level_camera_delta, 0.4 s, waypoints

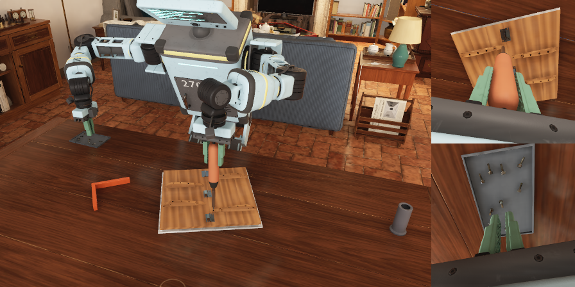R -535 739 1391, 5 100 -2, 29 0 96, 9. L -2 572 907, 0 100 0, -94 0 34, 32. Base. Camera 784, 0 50 87, 100 -1 0

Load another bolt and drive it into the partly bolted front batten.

R500500500500500500501 L500506500500500500469 B500500500
